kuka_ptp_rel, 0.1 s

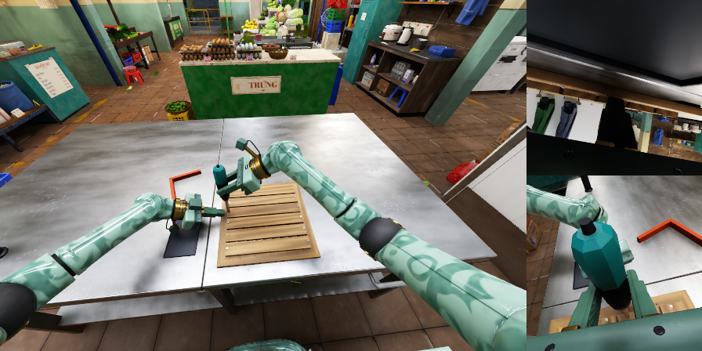R joints 54 11 -44 84 100 -78 -23, 529 80 162, 3 85 -53, 100 -4 -1, 32. L joints 47 39 -57 81 127 -55 117, 525 107 30, 15 -86 -50, 99 17 0, 0. Torso joints 283. Base. Head -6 45. Camera 168 -8 561, 70 -7 -71, -10 -100 0

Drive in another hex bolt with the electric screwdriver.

R: GRIP(21.9)
